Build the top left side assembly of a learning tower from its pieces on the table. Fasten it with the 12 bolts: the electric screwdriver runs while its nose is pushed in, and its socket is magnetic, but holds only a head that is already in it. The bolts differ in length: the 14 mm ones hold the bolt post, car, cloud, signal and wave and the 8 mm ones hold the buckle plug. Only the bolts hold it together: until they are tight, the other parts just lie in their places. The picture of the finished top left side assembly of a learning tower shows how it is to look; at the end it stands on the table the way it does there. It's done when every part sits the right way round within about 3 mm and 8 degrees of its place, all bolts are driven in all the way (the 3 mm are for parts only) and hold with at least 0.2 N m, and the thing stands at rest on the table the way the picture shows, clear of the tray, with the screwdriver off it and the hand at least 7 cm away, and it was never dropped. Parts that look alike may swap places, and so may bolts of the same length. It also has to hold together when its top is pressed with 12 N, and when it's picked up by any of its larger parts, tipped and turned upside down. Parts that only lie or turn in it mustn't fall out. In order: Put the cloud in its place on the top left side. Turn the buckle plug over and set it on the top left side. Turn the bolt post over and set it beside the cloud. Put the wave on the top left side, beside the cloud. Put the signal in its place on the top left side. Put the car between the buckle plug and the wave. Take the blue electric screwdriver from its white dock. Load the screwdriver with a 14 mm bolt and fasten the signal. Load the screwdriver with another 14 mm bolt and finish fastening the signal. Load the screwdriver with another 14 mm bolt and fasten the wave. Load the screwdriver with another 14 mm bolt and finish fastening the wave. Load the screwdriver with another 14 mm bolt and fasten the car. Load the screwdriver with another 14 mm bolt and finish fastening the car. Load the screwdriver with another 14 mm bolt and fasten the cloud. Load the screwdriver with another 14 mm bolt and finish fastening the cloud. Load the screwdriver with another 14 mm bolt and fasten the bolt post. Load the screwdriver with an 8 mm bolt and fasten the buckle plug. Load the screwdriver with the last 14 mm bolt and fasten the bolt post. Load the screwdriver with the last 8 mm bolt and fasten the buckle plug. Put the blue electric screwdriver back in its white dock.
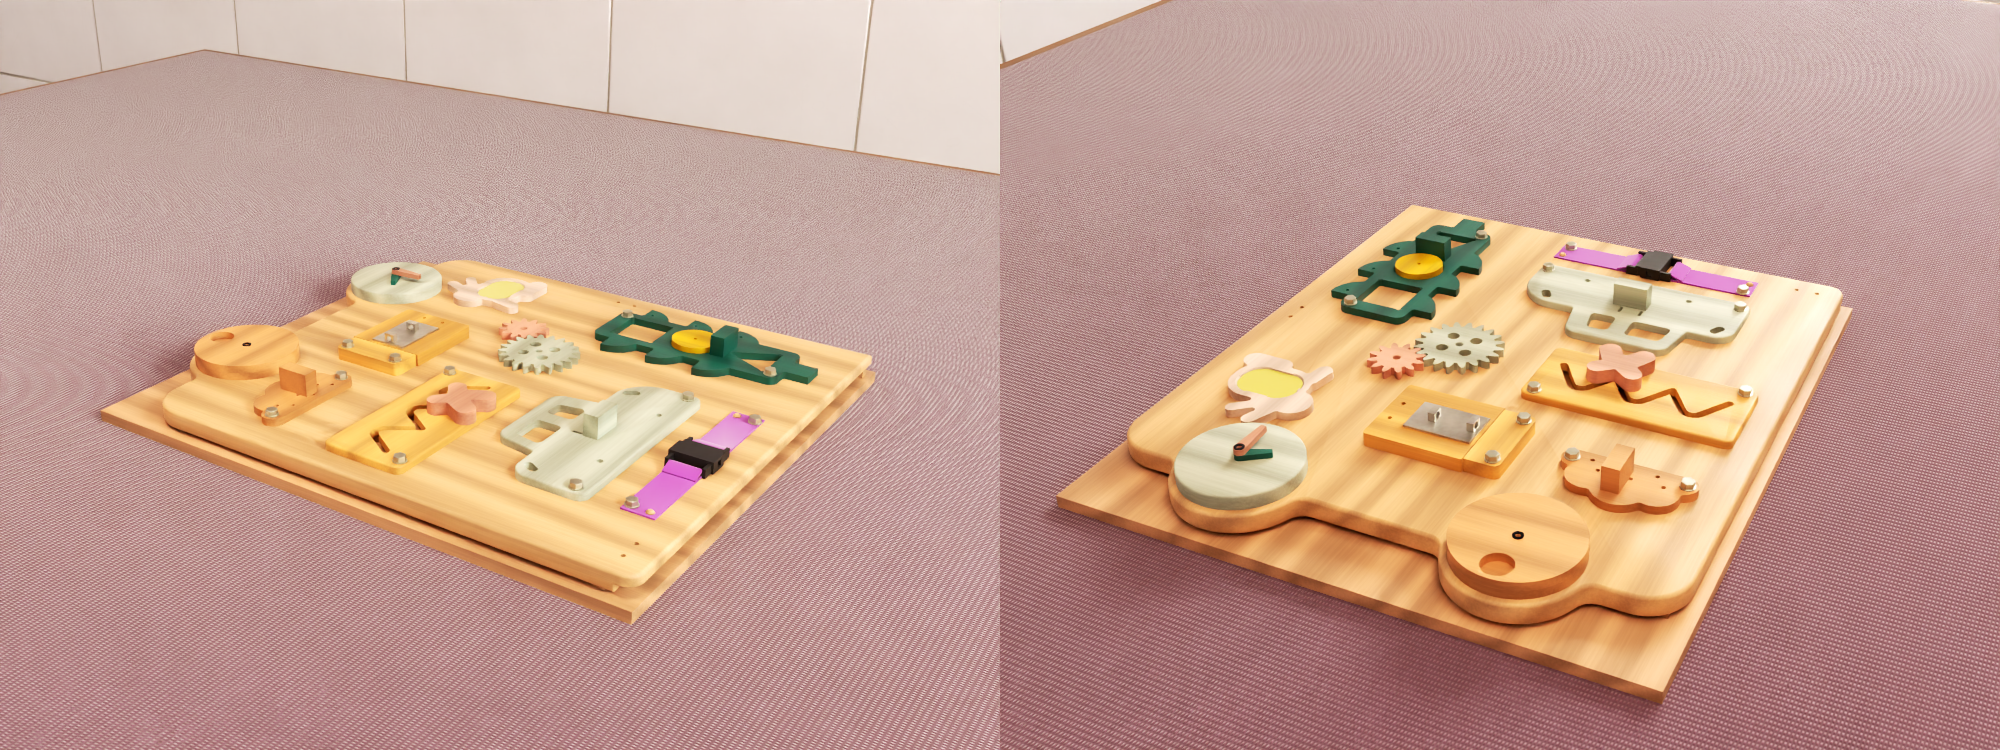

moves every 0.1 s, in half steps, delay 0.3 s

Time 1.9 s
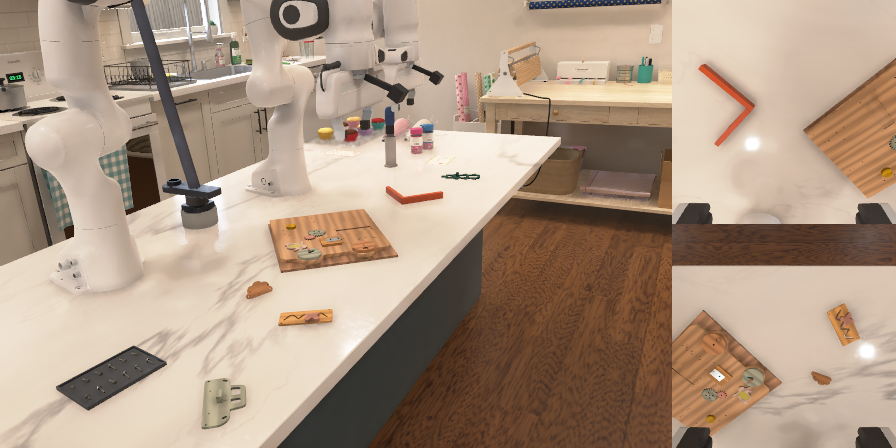C520 R506554532500600500449500414080e391477559 L541564648500600500449500414080e454472720

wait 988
R499502501500498500463
R492510500499494501500
R482524502497486503500
R466542503494474506500
R455558506493464507500
R445572508493458510500
R439580508493454513500
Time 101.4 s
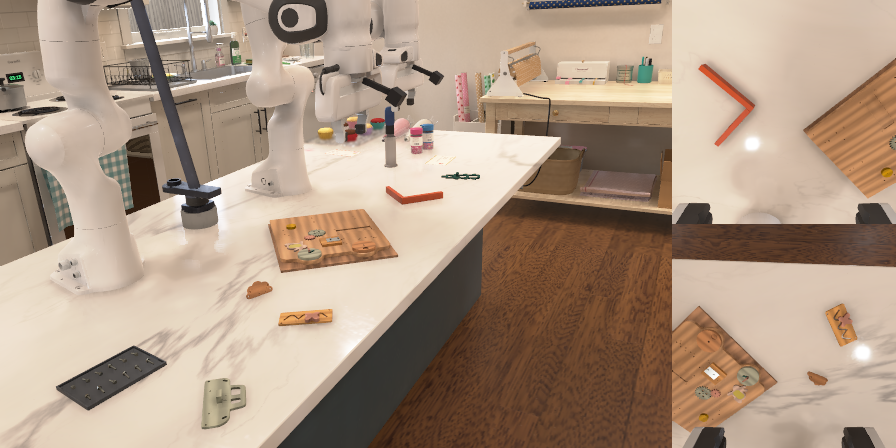C520 R504557533499600499454499411057e391477559 L541564648500600500449500414080e454472720

R436582508493450513500
R436582508493450513500
R435584509495452514500
R435582509495452517500
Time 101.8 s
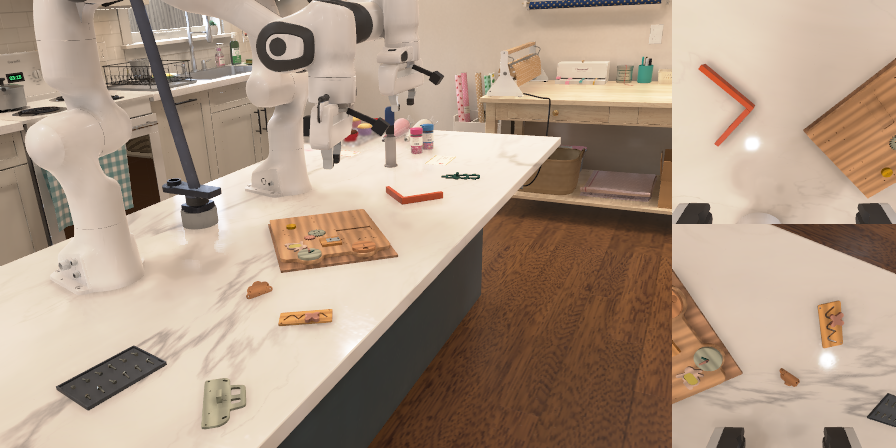C520 R493572534493599493483492402043e387476560 L541564648500600500449500414080e454472720

R435582509496452518500
R438582509497452517500
R438582509499452518500
R438580509499454521500
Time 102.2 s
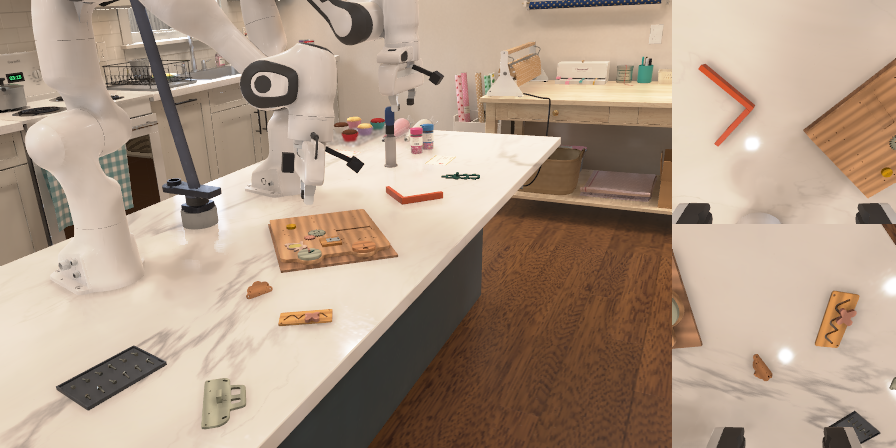C520 R479589536486598484521488403043e387475561 L541564648500600500449500414080e454472720

R439576508500456520500
R444572507500460517500
R455562504500470514500
R469550500500480511500
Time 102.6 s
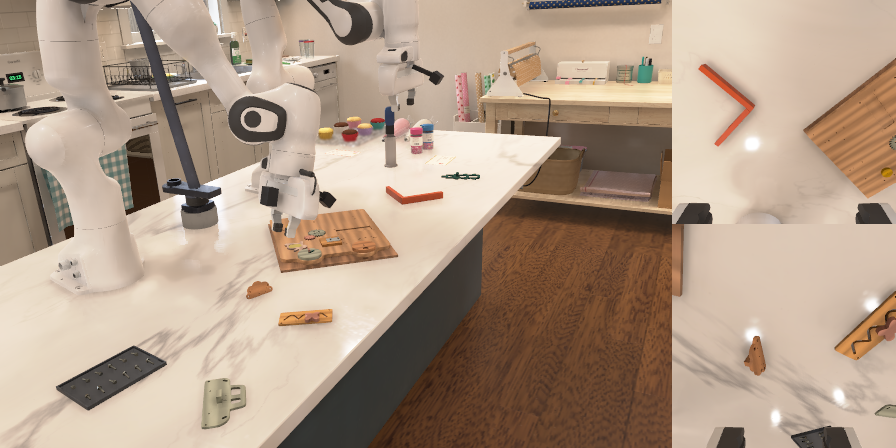C520 R466607538479595477556492418043e391477560 L541564648500600500449500414080e454472720

R483532497500490506500
R491518497
hold
R499502499
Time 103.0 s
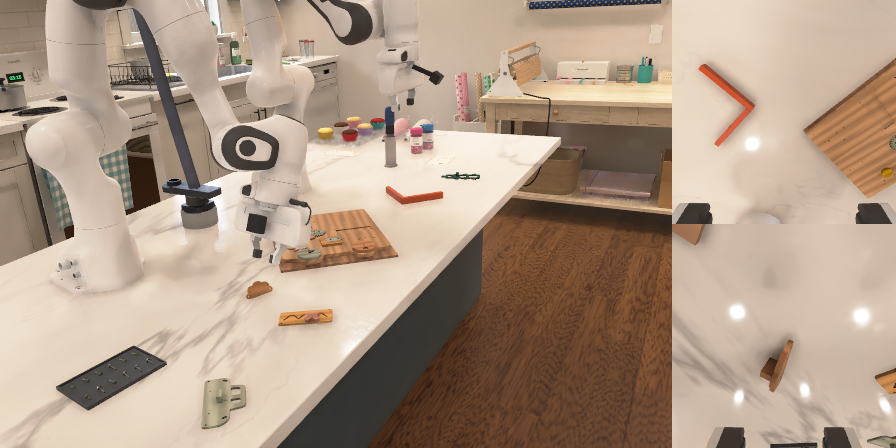C520 R456620539475592471575500433043e398480558 L541564648500600500449500414080e454472720

hold
R500500500
hold
hold
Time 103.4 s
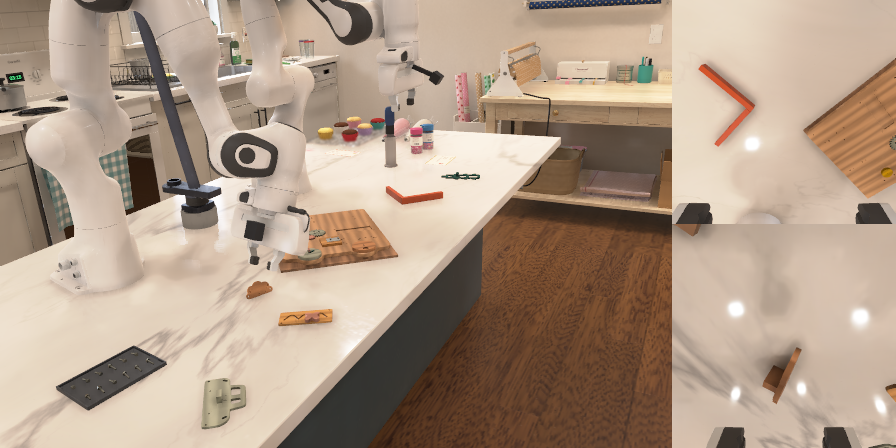C520 R455623538475592471575500434043e399481557 L541564648500600500449500414080e454472720

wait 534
R500500500500500500531
R500500500503496500500
R499500499506490500500
R499498496510482501500
R499498496516472504500
R499498496520464505500
R497498494523458502500
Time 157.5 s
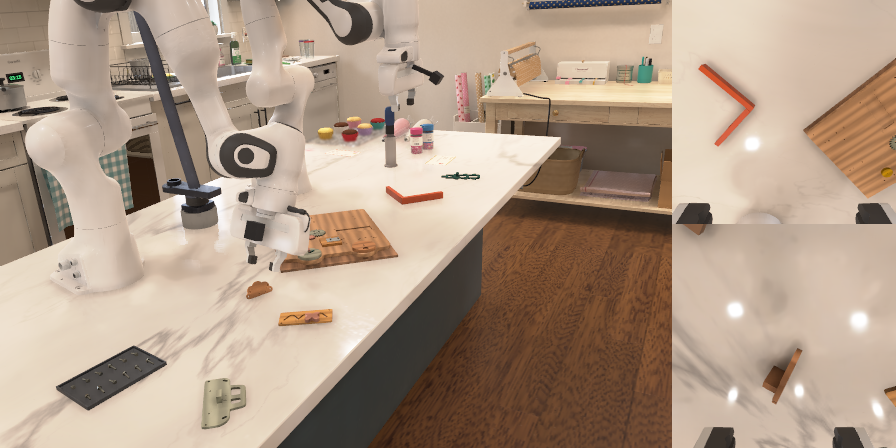C520 R455623538476593472578501437061e399480557 L541564648500600500449500414080e454472720

R498496493524454501500
R498496493524454501500
R500496494523454500500
R498496493523452500500
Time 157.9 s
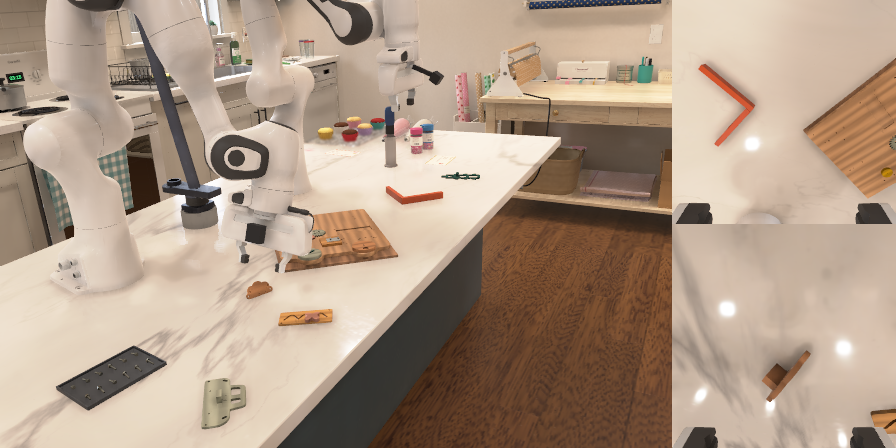C520 R454622537479596479591511460074e397480555 L541564648500600500449500414080e454472720

R498496493521452498500
R497498492520452497500
R498496493520452494500
R498496493520452494500
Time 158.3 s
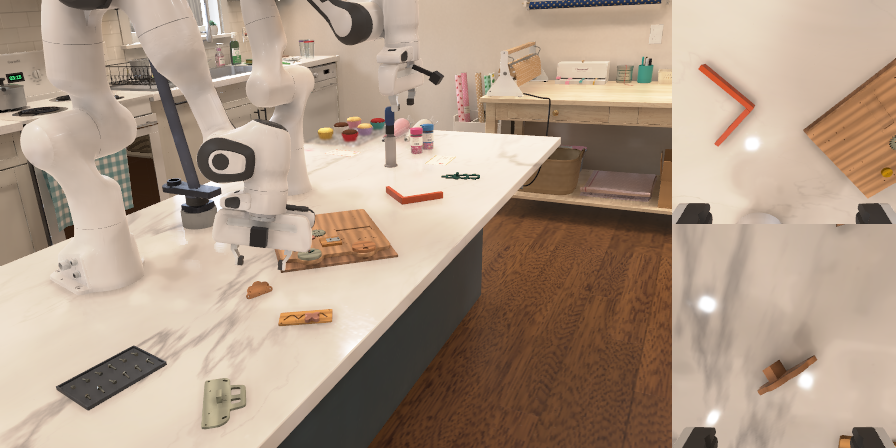C520 R454621536485598490599515497074e394479553 L541564648500600500449500414080e454472720

R497498494518456493500
R497502494517460494500
R499506496513466496500
R499512499508476497500
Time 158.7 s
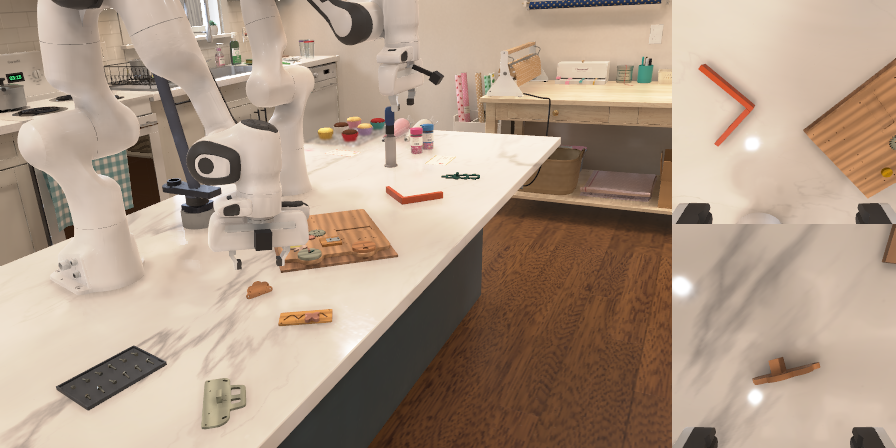C520 R454621534490600500593509535074e392478552 L541564648500600500449500414080e454472720

R497514500506488497500
R497512500
R500508500500500500500
hold
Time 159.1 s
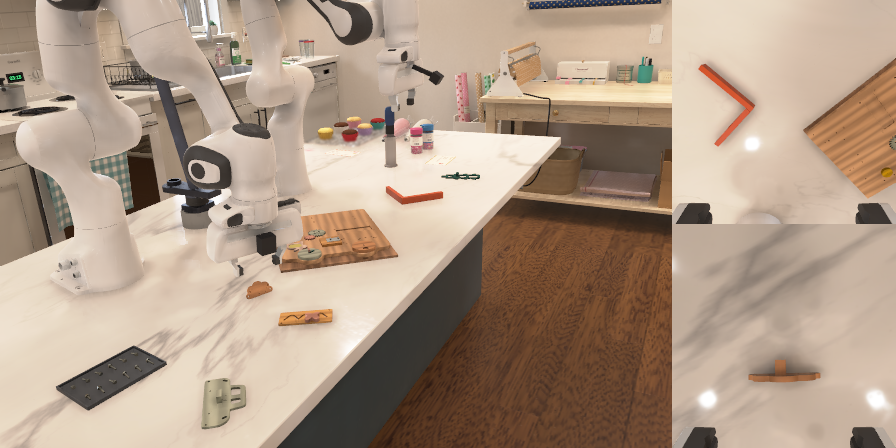C520 R453622533493599508581501558074e392479549 L541564648500600500449500414080e454472720

hold
hold
hold
hold
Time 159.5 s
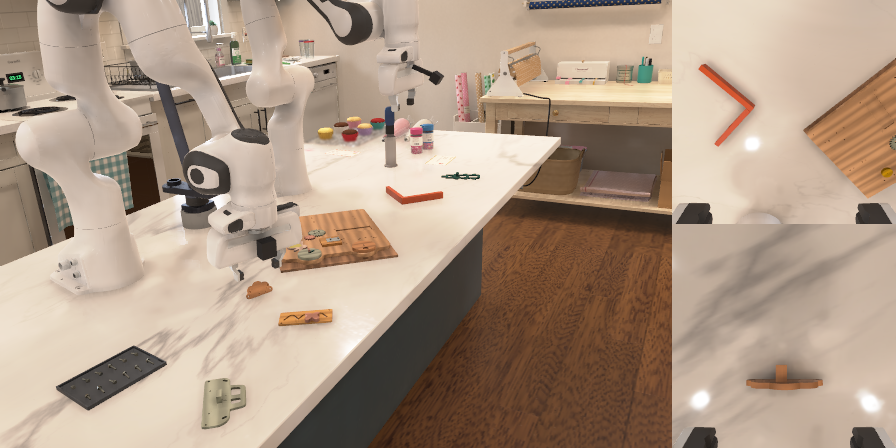C520 R453624533494599508580500559074e393480548 L541564648500600500449500414080e454472720

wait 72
R499504501
R499508501
R499516501
R499526501
R497532503
R499534504
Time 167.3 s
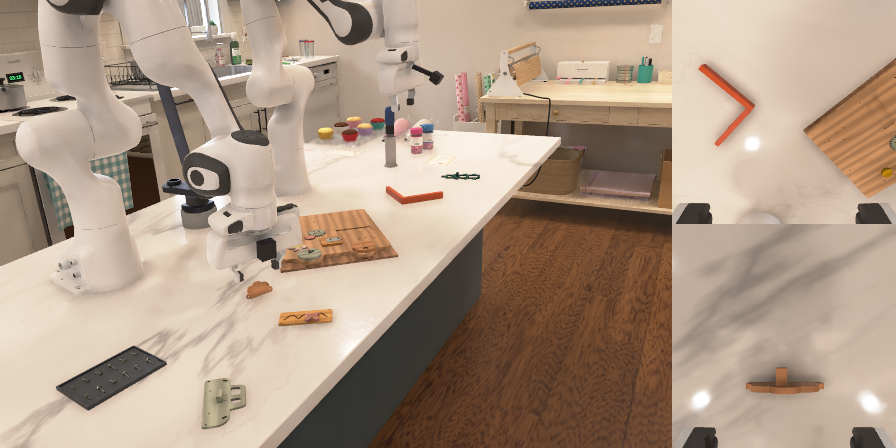C520 R453625534494599508581500559074e394480547 L541564648500600500449500414080e454472720

R500532503
R499528504
R499520501
R499514501
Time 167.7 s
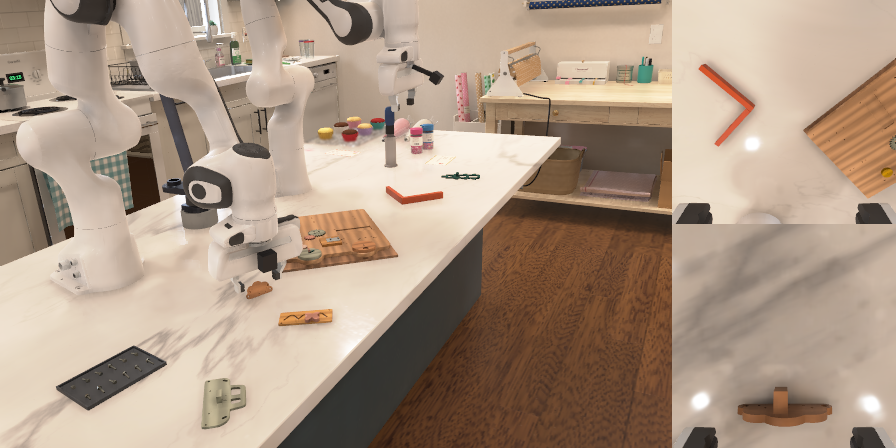C520 R453632534493599509580500559074e399483543 L541564648500600500449500414080e454472720

R499508499
R500504500
R500502500
hold
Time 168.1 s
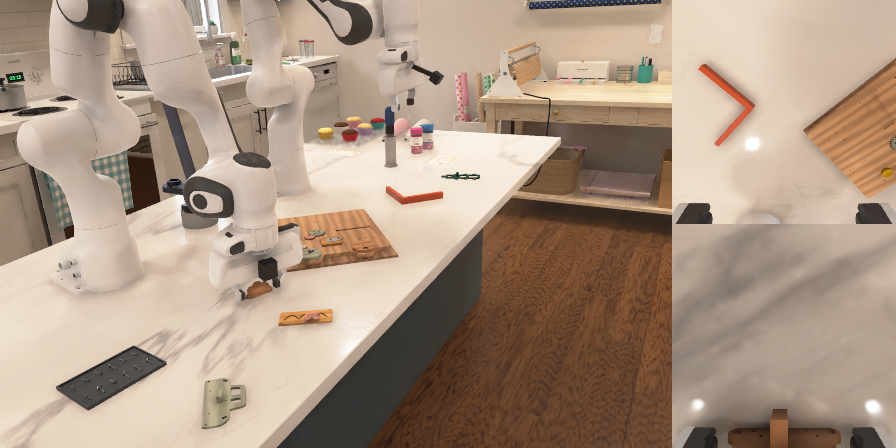C520 R452636534494599508581500559074e403486541 L541564648500600500449500414080e454472720

hold
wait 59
R500500500501500501478 L500500500500500500460
L496500493497504500460
L488502486493510499460
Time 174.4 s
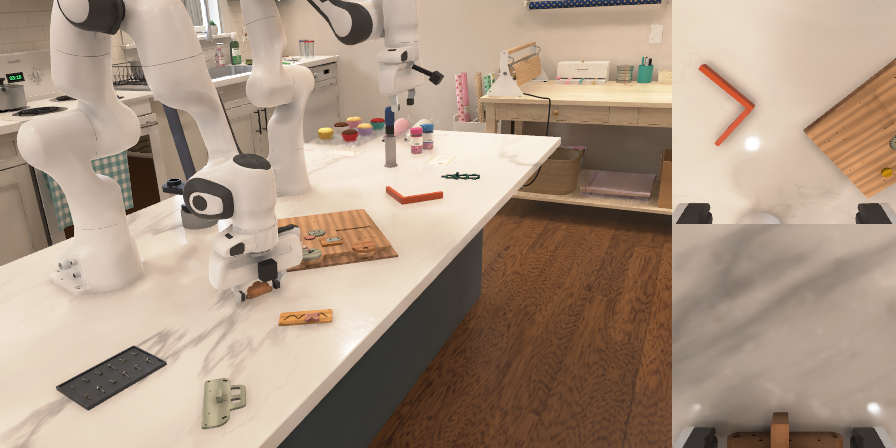C520 R452636534494599508581500559074e403487541 L541564648500600500449500414080e454472720

L476506471487518499460
L465508455482526496460
L455510443474536495500
L450510434472542492500
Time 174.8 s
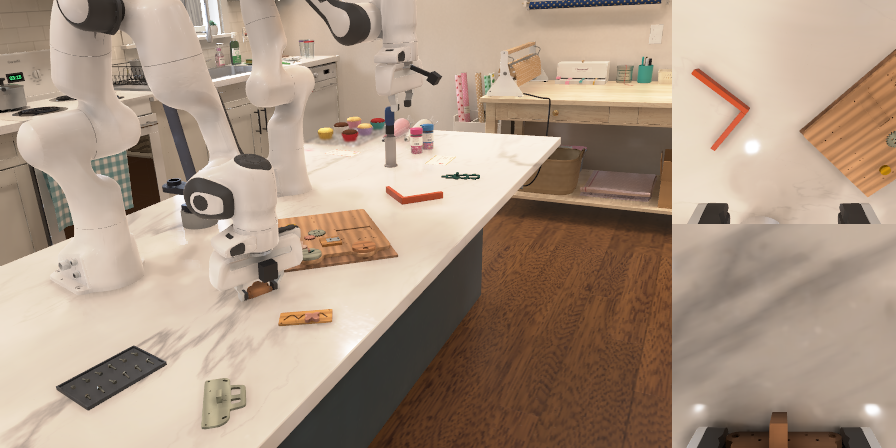C520 R452636534493599509580500559061e403487540 L539564646501600496445497417053e453472720

R500494500 L447512431470542491500
R500486500 L445512430469542489500
R500474500 L447512431469542486500
R500460500 L445512430469540483500
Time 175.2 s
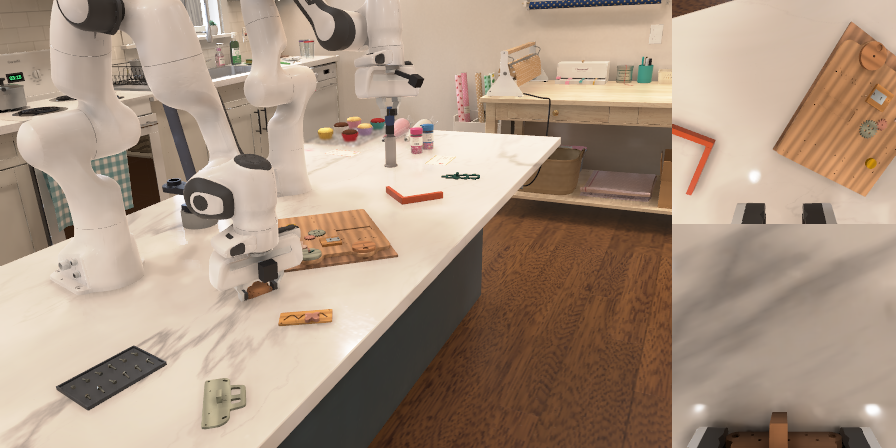C520 R452636534493599509581500559060e403487540 L529566633501598478424487436020e452472722

R504448504503502500500 L445512430469540481500
R509442508507504498500 L445512430470538479500
R517448517513506498500 L448510436470534479500
R526454525518510501500 L454510444473530479500
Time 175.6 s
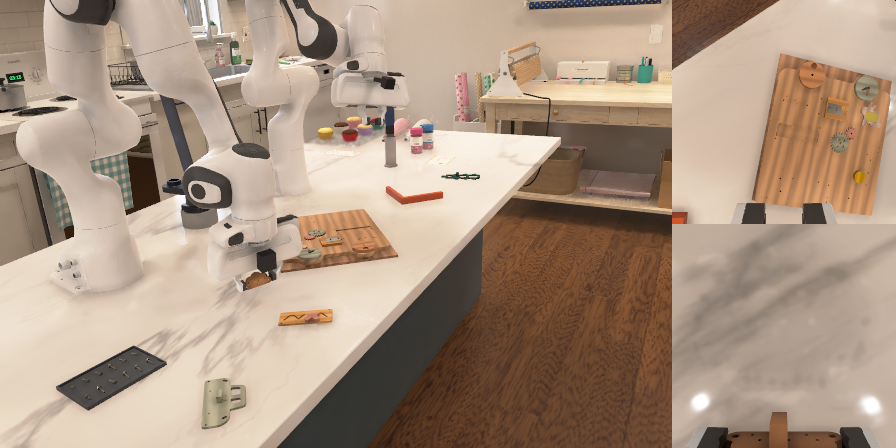C520 R452629535493599509581500559060e398483543 L518569618501590456407485466020e453472723

R534460533524514501500 L460510447477526481500
R546458545533518501500 L462512447480524481500
R557458556541520501500 L465514450481520482500
R566456561545522502500 L474518458487514487500
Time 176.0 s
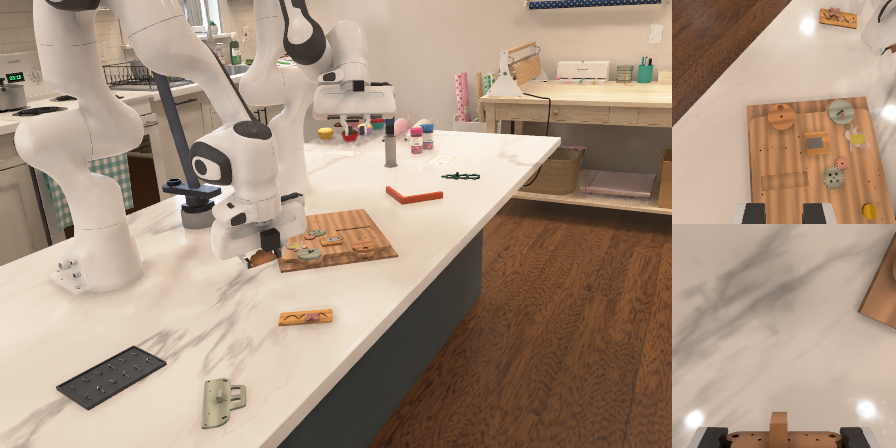C520 R456619539495598519584494554060e391478549 L507571606501579439400496493020e458472718

R567456563548524505500 L484518468493510493500
R567454563550524506500 L493516479
R567452563551522508500 L498510487497502500500
R567452563551520508500
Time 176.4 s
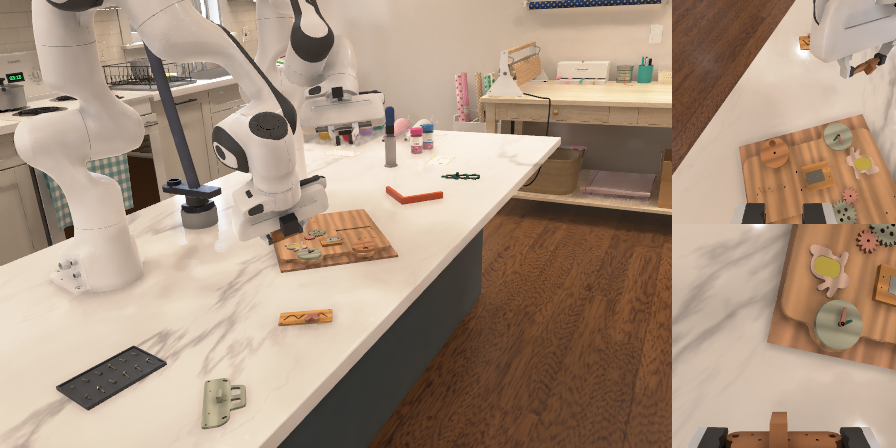C520 R469610551499588547591482536060e391478550 L501574596502571430400508506020e460473708

R567454563551520511500e533528463
R566454564553518512500 L500500500
R565454563551516513500
R560460558548514513500
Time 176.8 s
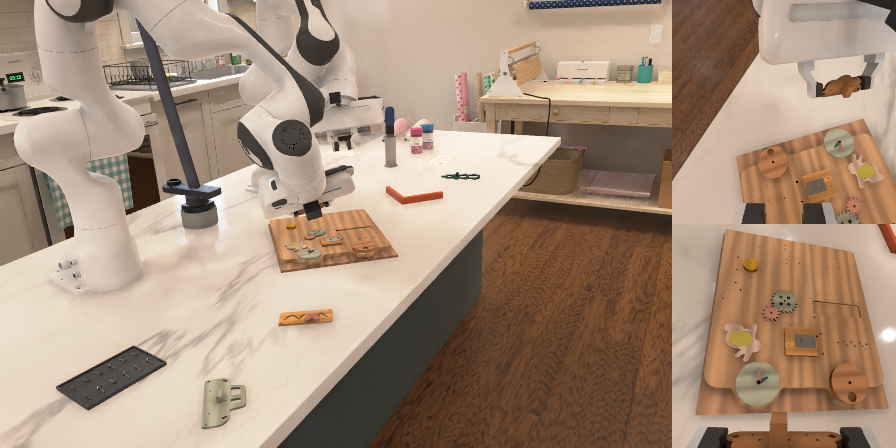C520 R483599564504567574597479514060e395482543 L500576593501570429401509507020e460474703

R555466556541510512500
R540478547531508508500
R526488536521506507500
R513496524
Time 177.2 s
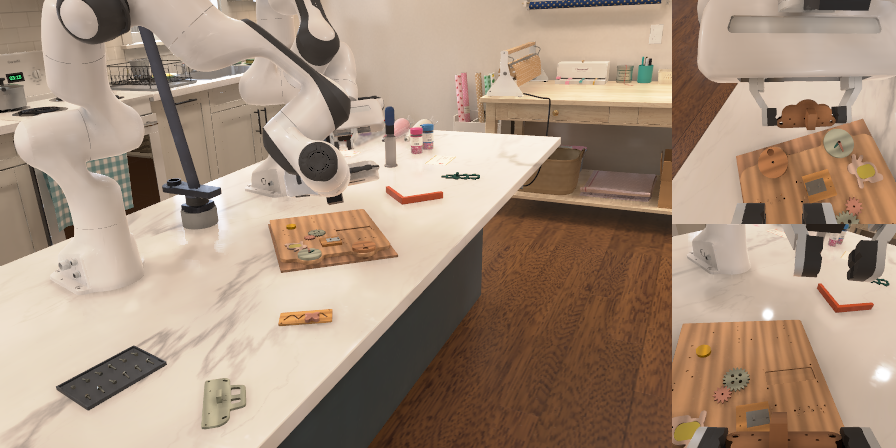C520 R496590577508538592599487497060e403489535 L500576593501570429401509507020e460474703

R506502514504502501500
hold
R500502503
hold
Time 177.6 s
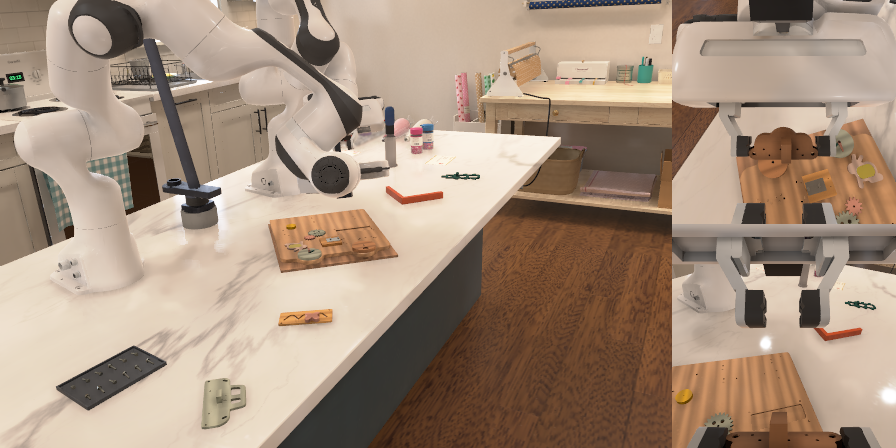C520 R501587584509526596599492493060e407494532 L500576593501570429401509507020e460474703

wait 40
L500502497
L500506494
L500512489
L500518483
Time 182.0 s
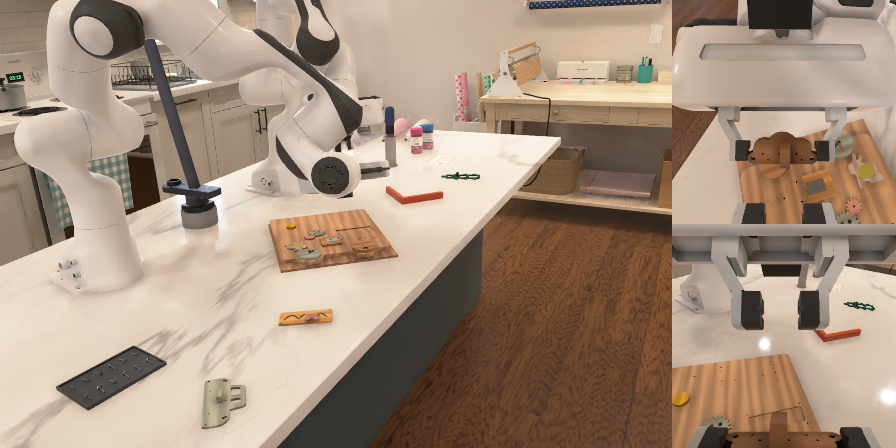C520 R501588585510526596599492492060e407494532 L500576593501570429401509507020e460474703

L500524477
L501524473
L500524475499502501500
L498520479
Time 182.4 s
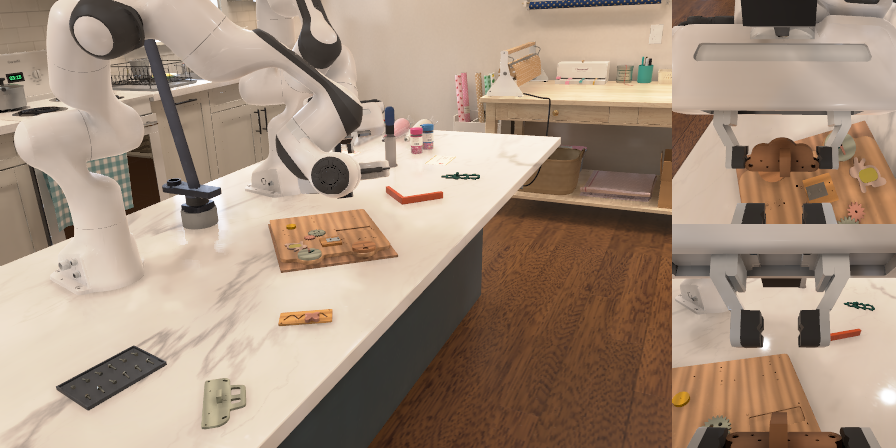C520 R501588585510526596599492492060e407494532 L500578591501570429401509507020e461475700

L501516484500500500500
L501512487
L500508492
L499504496
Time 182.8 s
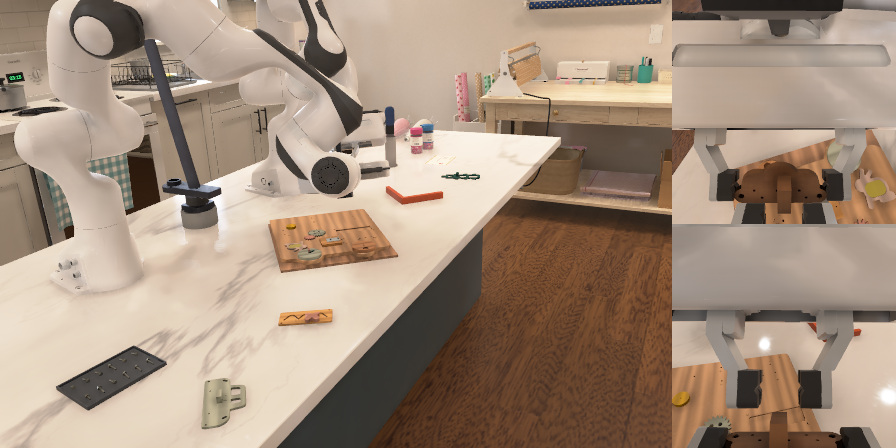C520 R501588585510526596599492492060e407494532 L500583586500570429401508508020e461477692

L499504499
hold
hold
hold
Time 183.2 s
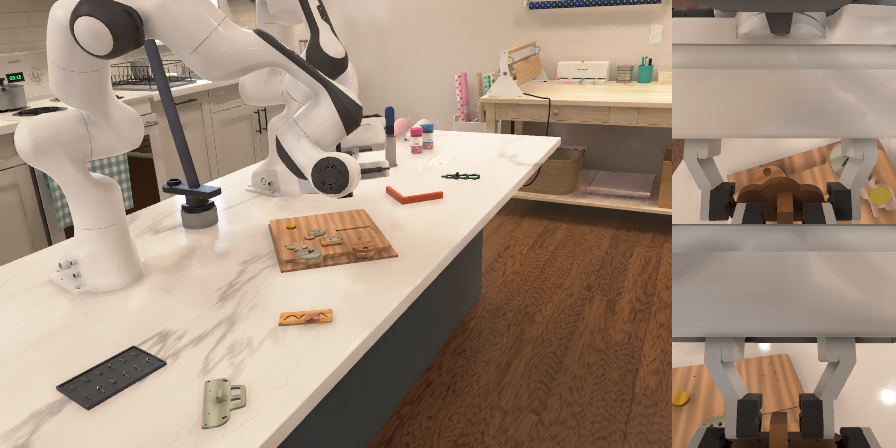C520 R501588585510526596599492492060e407494532 L500585584500570429401508508020e462478690

L500498500500500500480
hold
hold
hold
hold
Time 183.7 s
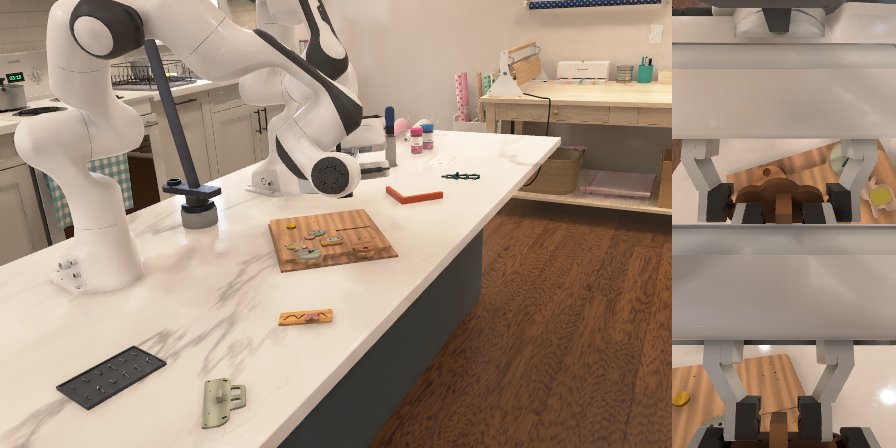C520 R501588585510526596599492492060e407494532 L500585584500570429401508508020e462478690

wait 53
R500500500500500500515
R500500500500500500514
hold
hold
hold
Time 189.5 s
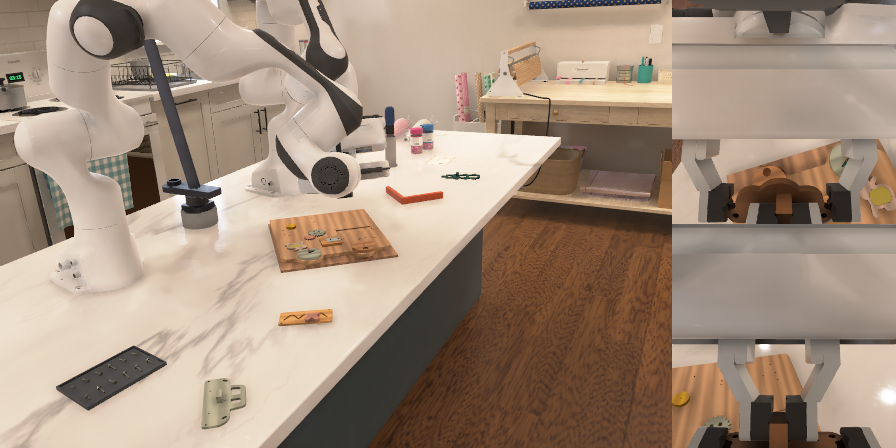C520 R501588585510526596599492492060e407494532 L500585584500570429401508508006e462478690

hold
R500500497
R500498494
R498496484 L501498501
R497492472 L501494504
R495488453 L502492510
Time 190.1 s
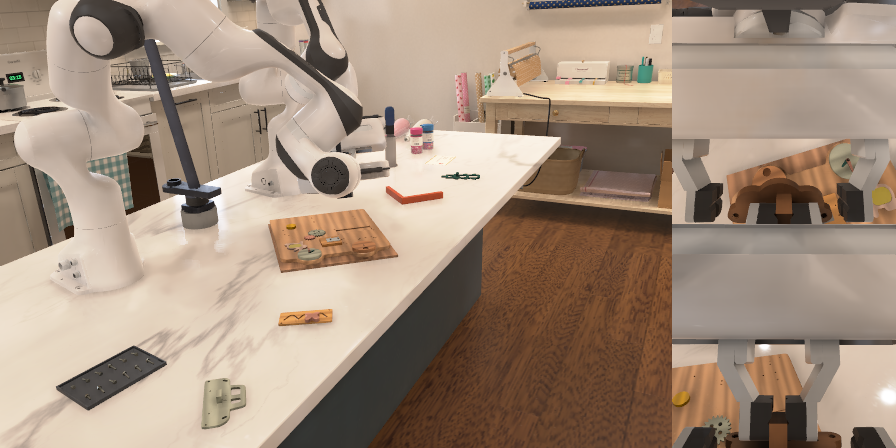C520 R501588585510526596599492492074e407494532 L500585584500570429401508508006e462478690

R491484438 L502492516504498501500
R476488430496500501460 L506502520511496503500
R458494431493498502460 L509518520520494505500
R444502440490500502460 L513538518528492505500
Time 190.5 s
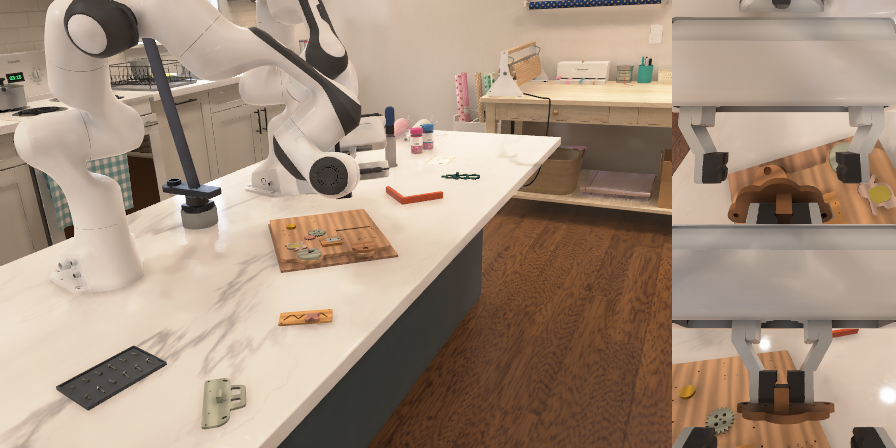C520 R500586579510526596599492492074e406493531 L500584585500570429401508508006e462478691

R436510449486500503460 L516548512533490507500e497512472
R431514459485500504500 L519554510535488507500
R424518457485500504500 L519562510540486505500e488520455
R417520453483500503500 L520570511543484505500
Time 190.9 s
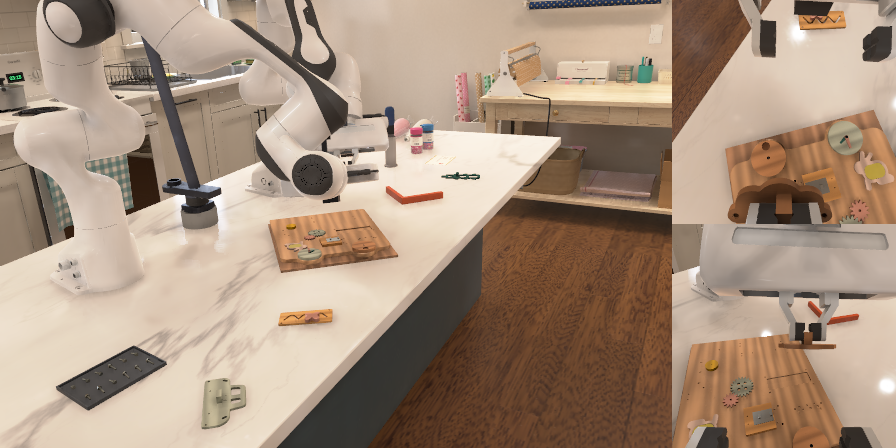C520 R492585564510531595599492492055e399489531 L502588589500579439400503505006e462478691

R413522449482500505500 L521574512544482504500
R409520448480500506500 L526574514547482504500
R409520448480500506500 L521568512540486502500
R410520449479500505500 L517560511533488501500e482546441
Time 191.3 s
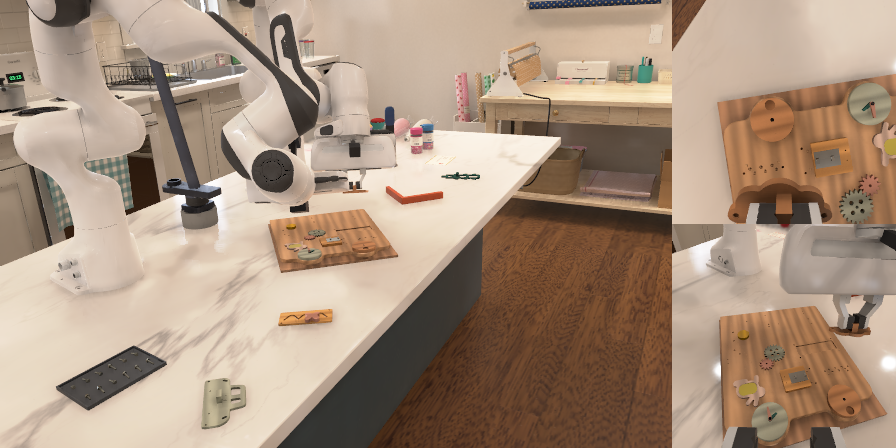C520 R476588555510542590599494492029e391482538 L506601591500594465400498495006e460482681

R410520449479498505500 L510550507521492501500
R409518445480500506500 L504540501511496500500
R409520445480500506500 L504526501
R407520446480500506500 L500516500
